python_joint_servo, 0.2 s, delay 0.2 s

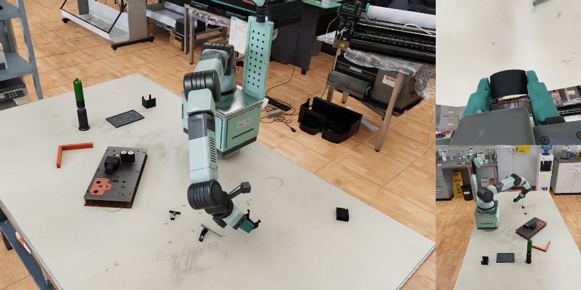R joints -39 77 15 55 18 75 45, 304 439 76, -64 9 -76, -14 -99 0, 46. Camera 1001 1020 933, -59 -60 -54, -74 68 5
arm.servo_j([-0.674, 1.346, 0.257, 0.955, 0.309, 1.310, 0.781])
arm.gripper.move(0.046)

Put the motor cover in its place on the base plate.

arm.servo_j([-0.598, 1.290, 0.278, 1.052, 0.306, 1.240, 0.664])
arm.gripper.move(0.035)
